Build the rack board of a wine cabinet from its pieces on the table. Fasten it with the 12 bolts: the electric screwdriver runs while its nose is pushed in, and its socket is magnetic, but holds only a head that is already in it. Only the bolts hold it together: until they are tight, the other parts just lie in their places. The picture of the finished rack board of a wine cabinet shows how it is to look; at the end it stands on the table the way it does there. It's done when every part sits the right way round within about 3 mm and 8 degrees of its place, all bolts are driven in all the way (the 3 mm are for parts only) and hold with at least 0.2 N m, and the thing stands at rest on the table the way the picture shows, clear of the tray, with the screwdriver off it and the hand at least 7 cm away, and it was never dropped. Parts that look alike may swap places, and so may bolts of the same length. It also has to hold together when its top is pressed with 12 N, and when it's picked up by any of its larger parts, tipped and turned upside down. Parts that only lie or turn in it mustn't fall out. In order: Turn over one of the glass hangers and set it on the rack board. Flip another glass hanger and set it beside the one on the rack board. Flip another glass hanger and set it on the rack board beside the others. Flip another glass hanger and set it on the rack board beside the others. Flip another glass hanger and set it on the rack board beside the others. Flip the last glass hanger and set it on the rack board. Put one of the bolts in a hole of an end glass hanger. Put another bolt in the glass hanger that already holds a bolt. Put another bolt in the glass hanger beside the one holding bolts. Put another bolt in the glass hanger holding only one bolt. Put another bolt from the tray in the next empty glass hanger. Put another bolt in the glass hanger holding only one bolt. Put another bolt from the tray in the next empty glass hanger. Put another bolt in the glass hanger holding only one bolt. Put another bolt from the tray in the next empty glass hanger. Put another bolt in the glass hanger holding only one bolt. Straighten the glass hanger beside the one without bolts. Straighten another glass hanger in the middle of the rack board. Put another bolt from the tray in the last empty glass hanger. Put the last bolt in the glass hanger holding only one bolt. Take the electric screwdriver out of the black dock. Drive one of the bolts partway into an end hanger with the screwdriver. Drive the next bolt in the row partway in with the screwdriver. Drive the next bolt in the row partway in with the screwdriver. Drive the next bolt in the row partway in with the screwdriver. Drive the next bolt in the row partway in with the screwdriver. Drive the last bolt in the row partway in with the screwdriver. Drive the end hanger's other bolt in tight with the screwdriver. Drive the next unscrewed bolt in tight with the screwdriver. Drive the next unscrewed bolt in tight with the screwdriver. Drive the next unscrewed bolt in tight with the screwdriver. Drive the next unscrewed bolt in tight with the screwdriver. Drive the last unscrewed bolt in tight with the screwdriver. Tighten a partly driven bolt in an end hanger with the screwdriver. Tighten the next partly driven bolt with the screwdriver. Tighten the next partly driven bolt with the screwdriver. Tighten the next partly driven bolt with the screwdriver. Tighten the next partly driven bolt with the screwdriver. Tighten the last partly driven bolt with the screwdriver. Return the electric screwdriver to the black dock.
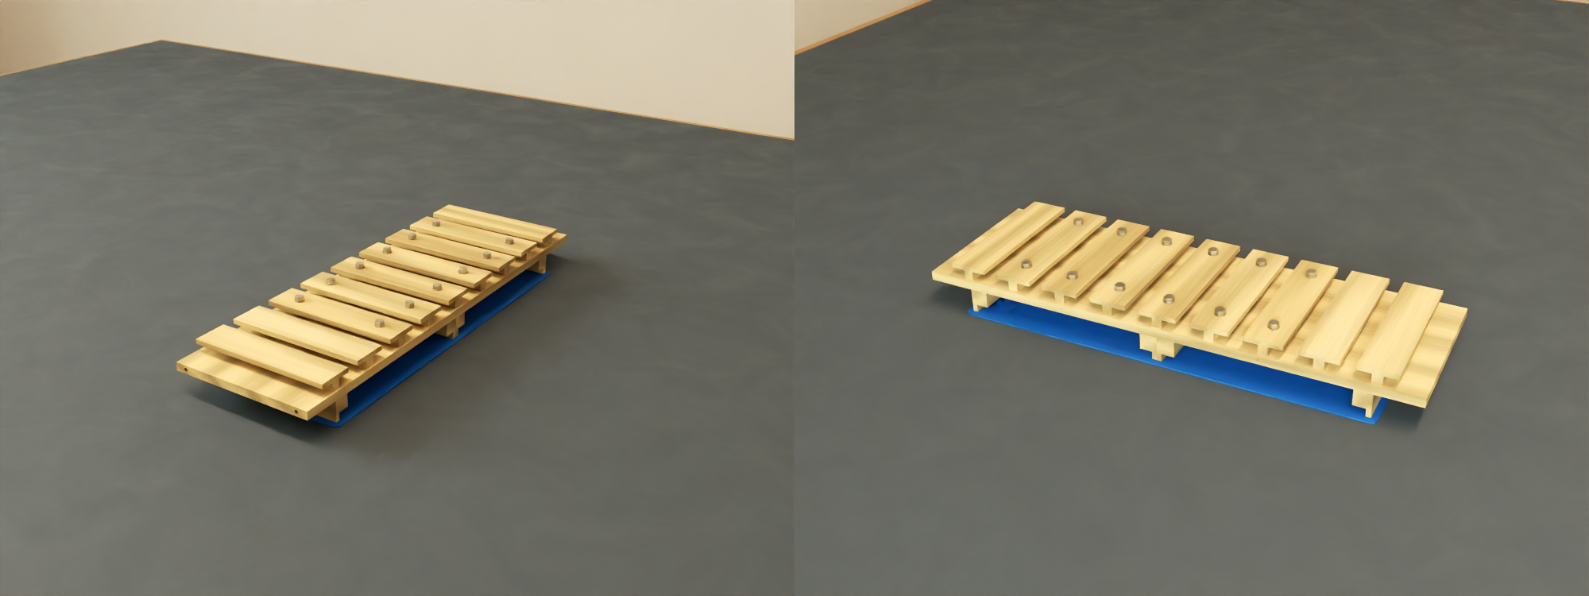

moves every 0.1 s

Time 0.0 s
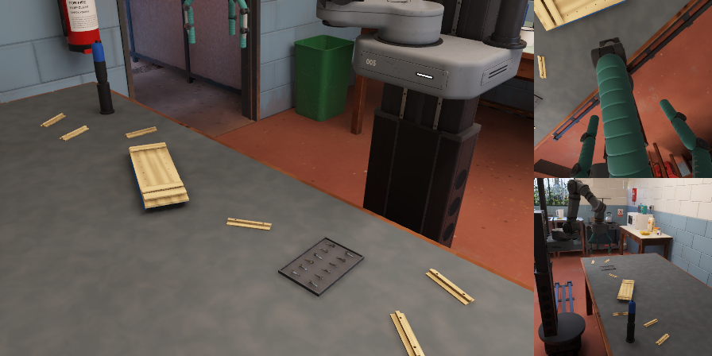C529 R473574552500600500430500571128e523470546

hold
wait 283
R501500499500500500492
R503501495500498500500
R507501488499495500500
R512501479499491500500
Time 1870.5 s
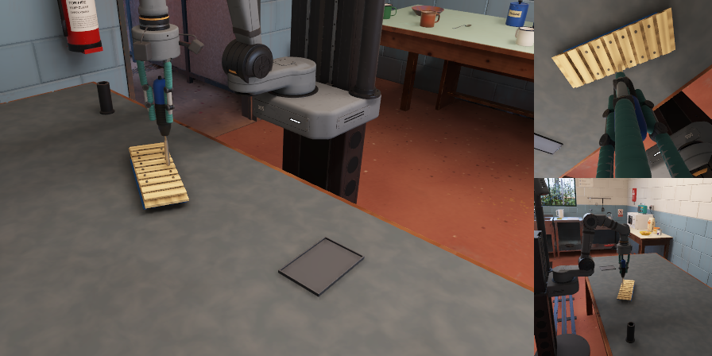C529 R439610527500600500433500574035e480520566

hold
hold
hold
hold
hold
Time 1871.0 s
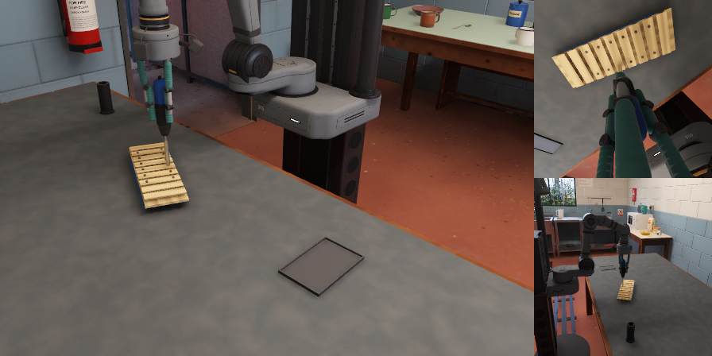C529 R439610527500600500433500574035e480520566

hold
hold
hold
hold
hold
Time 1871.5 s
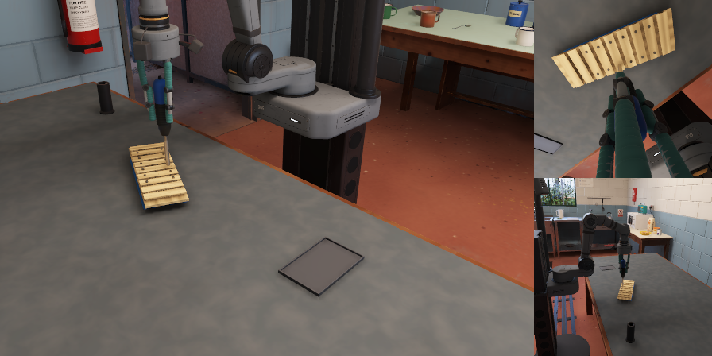C529 R439610527500600500433500574035e480520566

hold
hold
hold
hold
hold
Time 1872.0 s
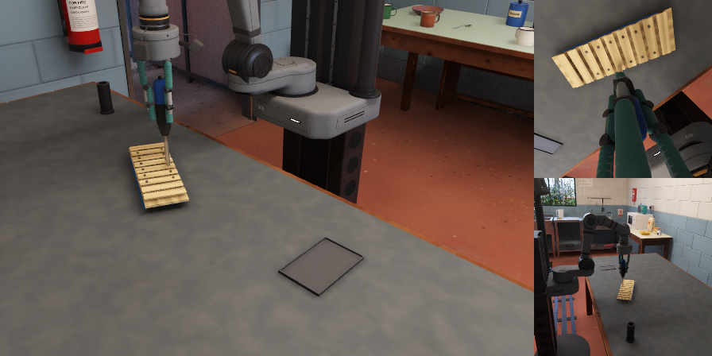C529 R439610527500600500433500574035e480520566

hold
hold
hold
hold
hold
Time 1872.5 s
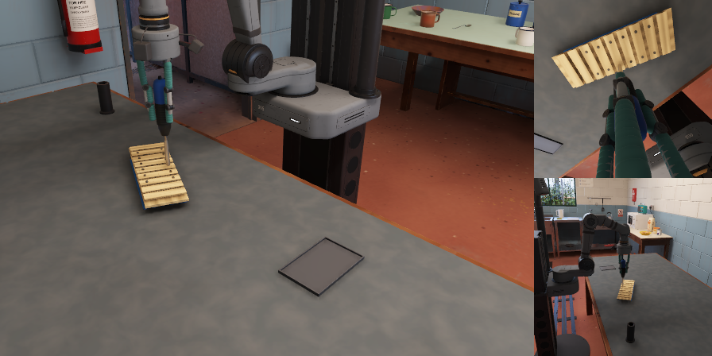C529 R439610527500600500433500574035e480520566

hold
hold
hold
hold
hold
R500501500
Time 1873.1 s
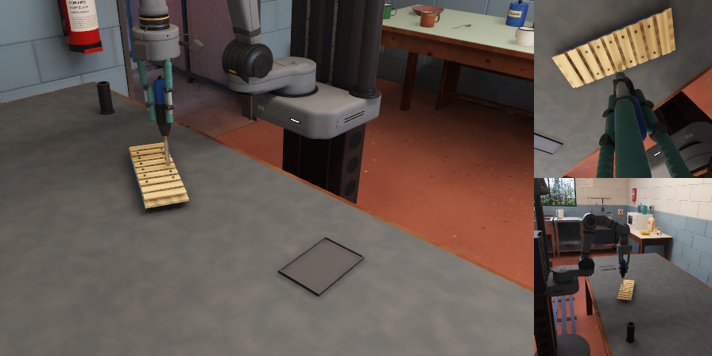C529 R439610527500600500433500574035e480520566

R500503500
R500504500
R500504500
hold
hold
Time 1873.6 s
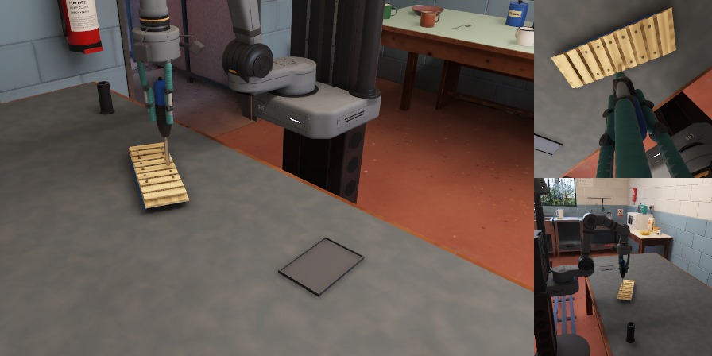C529 R439610527500600500433500574035e480520566

R500503500
R500504500
hold
hold
hold
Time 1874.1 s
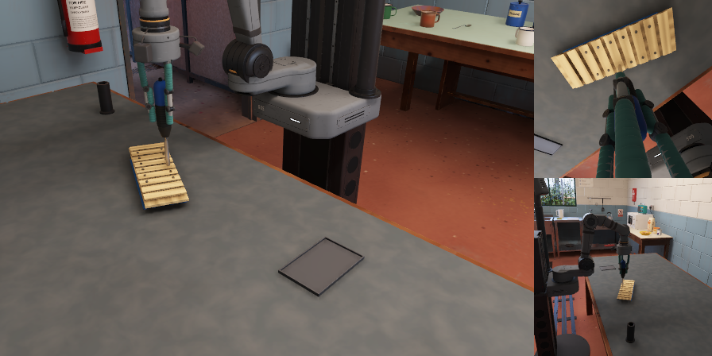C529 R439611527500600500433500574035e480520566

R500503500
R500504500
hold
hold
hold
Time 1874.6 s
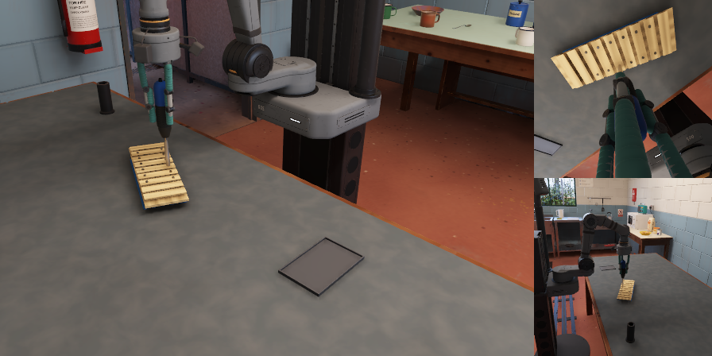C529 R439611527500600500433500574035e480520566

R500504500
hold
hold
hold
R500504500
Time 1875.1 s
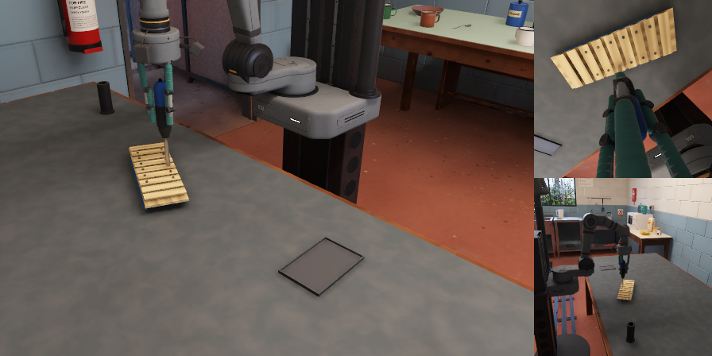C529 R439611527500600500432500574035e480520566

hold
hold
hold
hold
hold
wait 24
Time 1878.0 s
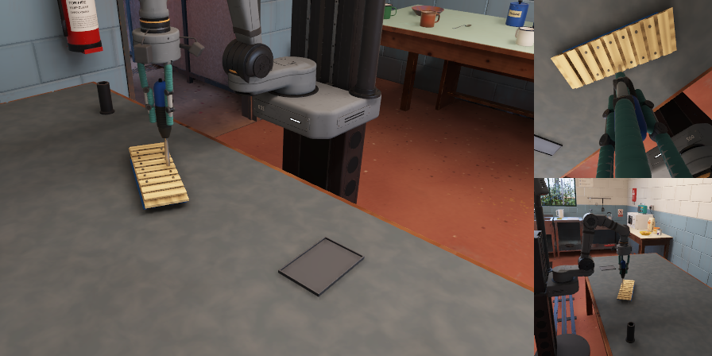C529 R439611527500600500433500574035e480520565

hold
hold
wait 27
R500504500500498500500
R500504500500494500500
R500497500500493500500
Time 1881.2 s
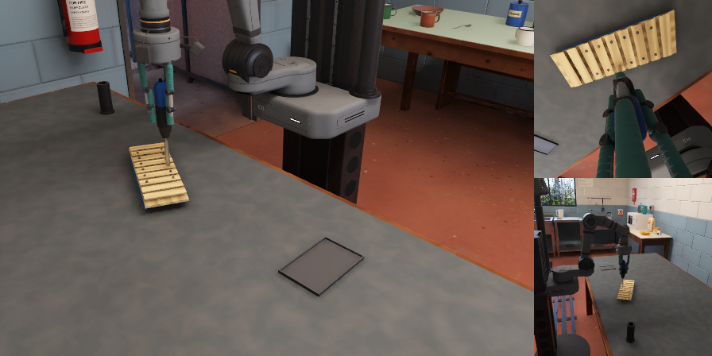C529 R439611527500600500429500570035e480520566

R500483501
R500477501
R500482500
R499493501
R496500505500501500500
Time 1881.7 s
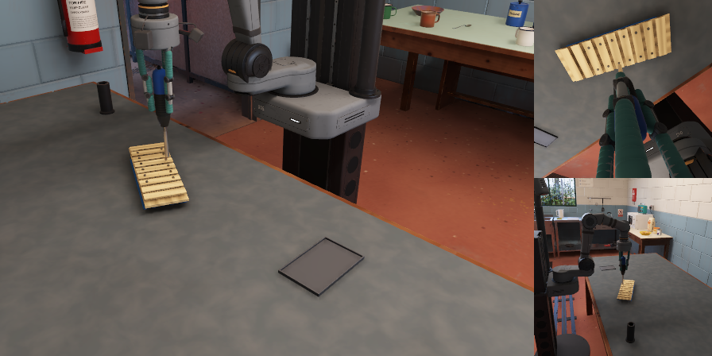C529 R439604527500600500428500569035e481519567

R493502511500503500500
R491503515500503500500
R490504514500503500500
R491503512500503500500
R494501509501502500500
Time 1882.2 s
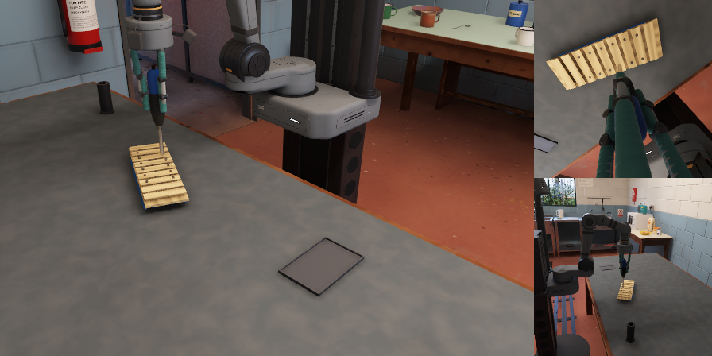C529 R434606534500600500432500573035e480519570

R497500505
hold
hold
hold
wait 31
R501499500499501500500
